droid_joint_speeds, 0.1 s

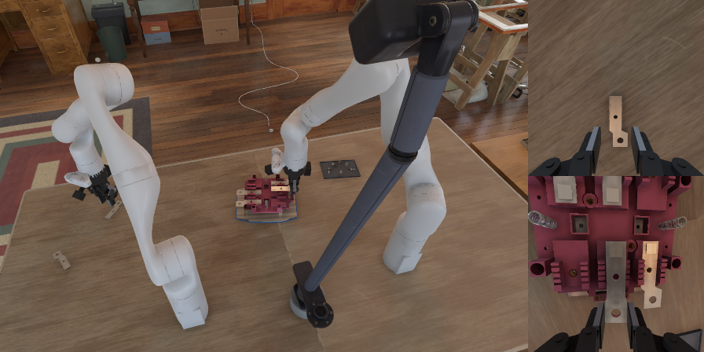R joints 63 28 23 117 -4 32 36, 372 -71 101, 16 -5 -99, 95 -24 17, 23. L joints -13 43 25 92 -20 50 -99, 504 573 77, -2 2 -100, 59 81 0, 34. Camera -408 223 989, 68 -17 -71, -25 -97 -1

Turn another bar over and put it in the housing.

[-0.02, 0.03, -0.02, 0.02, -0.01, -0.05, 0.01, 0.79, 0.00, 0.00, 0.00, 0.00, 0.00, 0.00, 0.00, 0.60]
